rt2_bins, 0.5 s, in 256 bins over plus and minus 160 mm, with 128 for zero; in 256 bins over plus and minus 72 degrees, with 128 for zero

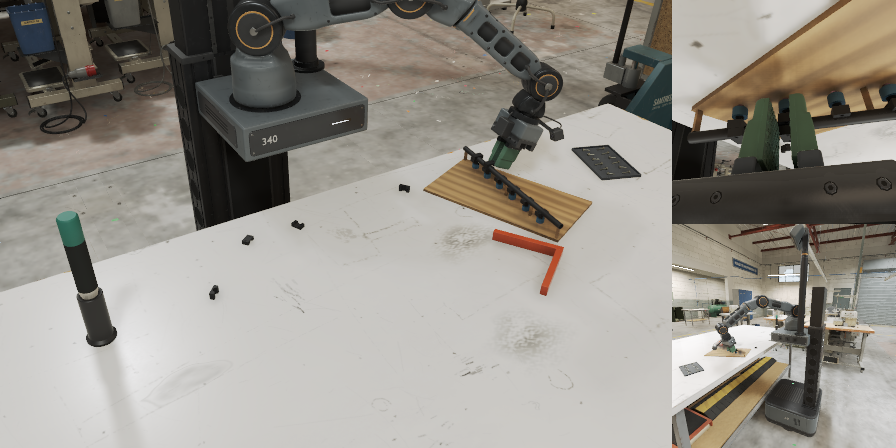R 390 412 46, -6 -38 -92, 99 -14 -1, 13. Base. Camera 1289 -524 732, -72 41 -57, 50 87 -1

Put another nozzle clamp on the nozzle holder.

0 128 127 126 128 128 128 190 128 128 128
